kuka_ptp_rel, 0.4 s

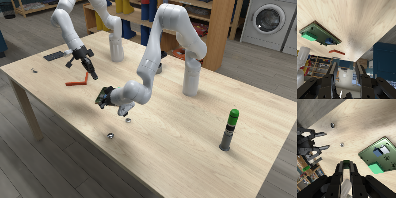R joints 12 36 -12 86 -36 54 -18, 526 22 221, -5 60 -80, -31 -77 -56, 13. L joints -9 51 0 81 -52 77 -58, 579 170 160, -11 -80 -59, 99 -3 -16, 41. Camera 1103 897 831, -60 -52 -61, -66 75 0

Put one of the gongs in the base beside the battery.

R: PTP_REL {A1 12.61, A2 -2.72, A3 7.51, A4 5.52, A5 5.47, A6 -7.14, A7 -19.46}
R: GRIP(0.1)
L: PTP_REL {A1 12.82, A2 -3.11, A3 10.42, A4 -3.69, A5 14.78, A6 -8.86, A7 -11.55}
L: GRIP(49.2)
